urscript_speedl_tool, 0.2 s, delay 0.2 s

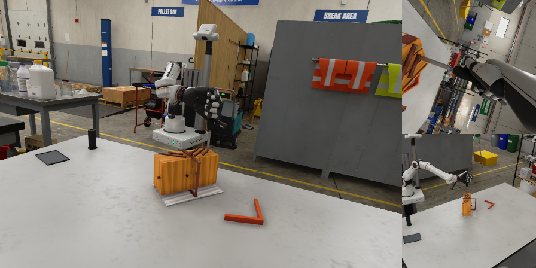R 90 200 841, 44 30 -85, 90 -9 43, 0, tips 92 136 113, 31 50 89, 8 54 78, -17 56 79, -41 61 67. Base. Camera 503, 3 30 95, 100 -10 0

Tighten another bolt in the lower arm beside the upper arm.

speedl(in_tool([-0.008, 0.000, -0.009, 0.00, 0.00, 0.00]), a=5)
rq_move(255)
set_thumb([0.000, 0.000, 0.000])
set_index([0.000, 0.000, 0.000])
set_middle([0.000, 0.000, 0.000])
set_ring([0.000, 0.000, 0.000])
set_little([0.000, 0.000, 0.000])
set_base([0.000, 0.000, 0.00])
